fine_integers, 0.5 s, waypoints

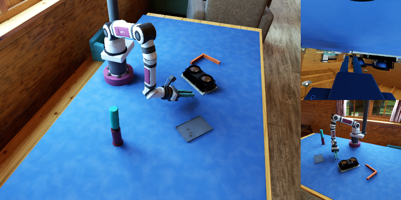R 428 -45 31, 71 60 -36, -65 76 -2, 12. Camera 486 -901 814, -22 67 -71, 95 31 0
42773,-4456,3130,-6946,18434,4433,1204

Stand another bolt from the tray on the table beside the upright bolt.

42905,-12876,3556,-9702,23392,2838,1458
